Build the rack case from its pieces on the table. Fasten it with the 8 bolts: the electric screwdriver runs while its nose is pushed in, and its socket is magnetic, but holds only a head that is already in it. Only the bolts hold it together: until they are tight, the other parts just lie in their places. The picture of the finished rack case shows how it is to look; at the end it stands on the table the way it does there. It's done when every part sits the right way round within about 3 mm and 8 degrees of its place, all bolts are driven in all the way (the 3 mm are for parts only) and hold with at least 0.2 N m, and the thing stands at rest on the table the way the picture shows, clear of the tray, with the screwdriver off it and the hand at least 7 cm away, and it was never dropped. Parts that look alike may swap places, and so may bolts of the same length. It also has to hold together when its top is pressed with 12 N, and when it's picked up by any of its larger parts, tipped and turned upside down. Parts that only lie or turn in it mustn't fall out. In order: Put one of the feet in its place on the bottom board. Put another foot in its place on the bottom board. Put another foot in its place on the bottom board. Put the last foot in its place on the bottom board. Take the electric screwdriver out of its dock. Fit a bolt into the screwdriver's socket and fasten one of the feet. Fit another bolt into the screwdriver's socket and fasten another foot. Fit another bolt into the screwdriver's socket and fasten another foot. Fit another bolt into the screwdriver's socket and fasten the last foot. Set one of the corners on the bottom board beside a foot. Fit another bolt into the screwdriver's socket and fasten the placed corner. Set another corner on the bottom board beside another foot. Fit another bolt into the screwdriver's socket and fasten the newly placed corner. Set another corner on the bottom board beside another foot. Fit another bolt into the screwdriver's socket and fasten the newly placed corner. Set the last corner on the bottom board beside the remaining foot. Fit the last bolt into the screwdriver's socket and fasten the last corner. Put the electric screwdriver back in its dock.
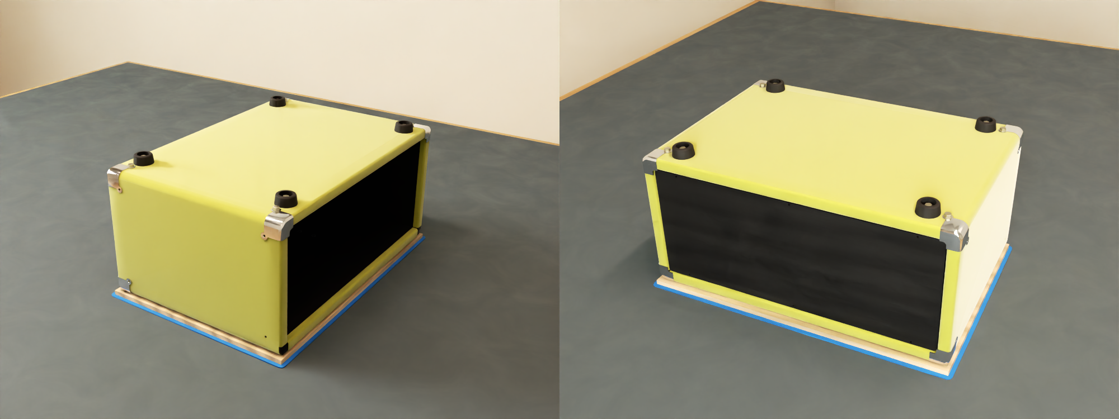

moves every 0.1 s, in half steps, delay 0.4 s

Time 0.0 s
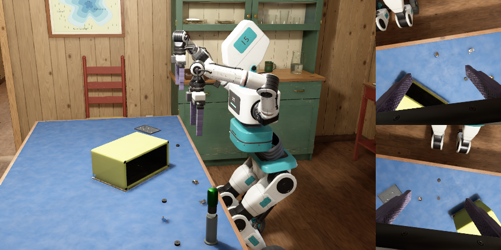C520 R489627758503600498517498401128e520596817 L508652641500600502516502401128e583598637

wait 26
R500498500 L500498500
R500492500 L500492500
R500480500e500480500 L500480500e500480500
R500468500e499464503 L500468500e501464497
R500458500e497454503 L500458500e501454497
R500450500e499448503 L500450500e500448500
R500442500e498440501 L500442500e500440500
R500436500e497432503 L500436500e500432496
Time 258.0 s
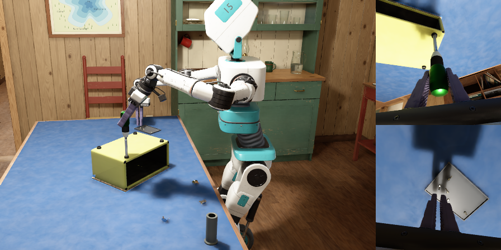C520 R426706821502600497599498486009e501629815 L429641633447584511480500402038e530597586

L503506501
hold
hold
hold
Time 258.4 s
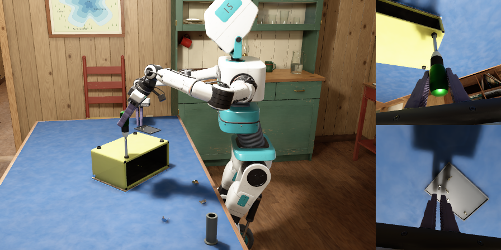C520 R426706821502600497599498486009e501629815 L429641633447584511480500402038e530597586

hold
hold
hold
hold
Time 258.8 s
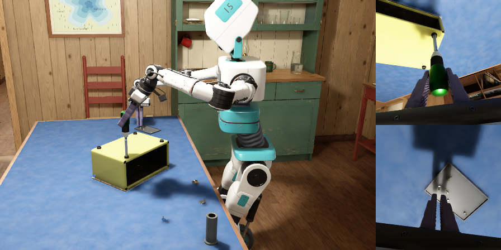C520 R426706821502600497599498486009e501629815 L429641633447584511480500402038e530597586

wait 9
L502508499
L502514499
hold
L500512500
hold
hold
L500512500
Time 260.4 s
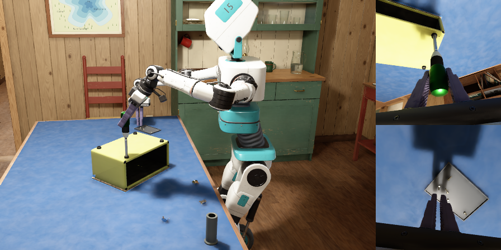C520 R426706821502600497599498486009e501629815 L429642633447584511480500402038e531598586

hold
hold
hold
L500512500
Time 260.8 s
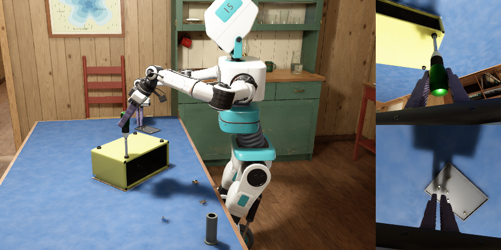C520 R426706821502600497599498486009e501629815 L429642633447584511480500402038e531598586

hold
hold
L500512500
hold
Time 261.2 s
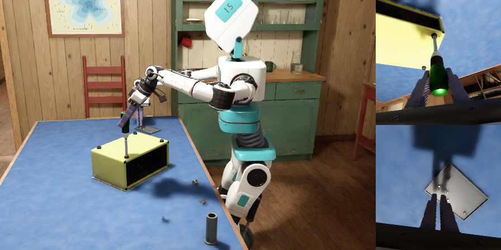C520 R426706821502600497599498486009e501629815 L429642633447584511480500402038e530598586

hold
hold
L500512500
hold
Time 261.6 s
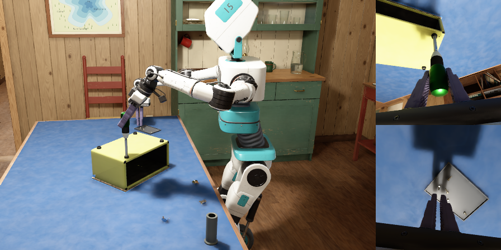C520 R426706821502600497599498486009e501629815 L429643633447584511480500402038e530598586

hold
hold
hold
hold
